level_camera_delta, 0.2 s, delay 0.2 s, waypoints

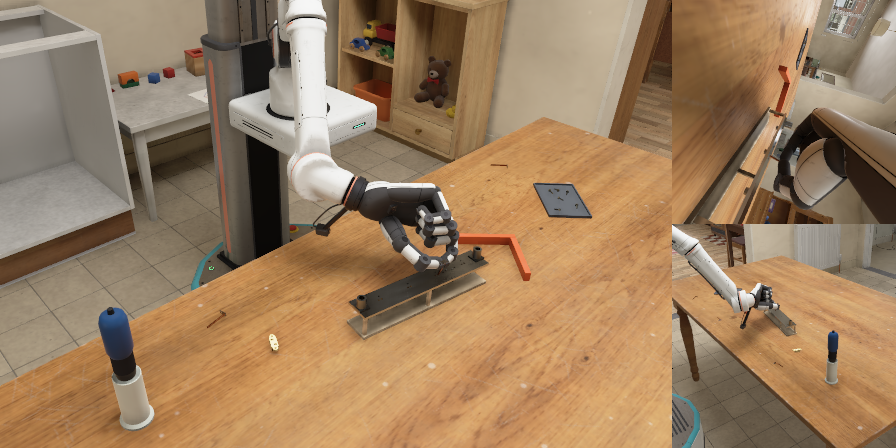R 205 641 848, 51 39 -77, 84 -1 55, 0, tips 24 58 154, 27 74 156, 10 63 92, -14 60 82, -31 59 74. Base. Camera 717, 1 55 84, 100 -1 0

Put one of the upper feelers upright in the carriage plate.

R498501503500500500500t501505497i501497499m500500499r500500500l501500500 B499500500
